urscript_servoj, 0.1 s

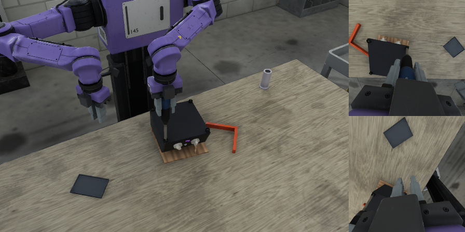R joints 102 77 82 119 -50 -111 136, 432 -322 232, 0 1 -100, -86 -52 0, 20. L joints 104 -16 76 44 -34 -107 83, 535 -132 266, 0 0 -100, -16 -99 0, 34. Torso joints 761. Base. Camera 1193 -460 919, -64 35 -68, 48 88 1
servoj([1.7758, 1.3492, 1.4228, 2.0729, -0.8698, -1.9396, 2.3776]) # right
rq_move(201) # right
servoj([1.8149, -0.2828, 1.3347, 0.7617, -0.5962, -1.8642, 1.4464]) # left
rq_move(163) # left
set_torso([0.761])
set_base([0.000, 0.000, 0.0000])

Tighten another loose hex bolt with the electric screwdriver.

servoj([1.7753, 1.3496, 1.4223, 2.0740, -0.8711, -1.9388, 2.3778]) # right
servoj([1.8433, -0.3040, 1.3446, 0.7129, -0.5515, -1.9145, 1.4486]) # left
rq_move(255) # left
set_base([0.000, 0.000, 0.0001])
